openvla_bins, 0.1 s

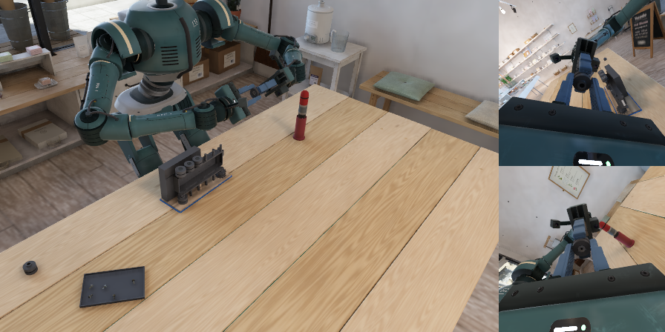R 13 -226 1259, 65 -43 62, 50 86 7, 29. L 26 -234 1269, -65 43 -62, -56 27 78, 29. Base. Camera 850, 4 -80 -60

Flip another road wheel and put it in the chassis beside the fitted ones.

128 128 128 128 128 128 46 128 128 129 128 129 129 107 128 128 128
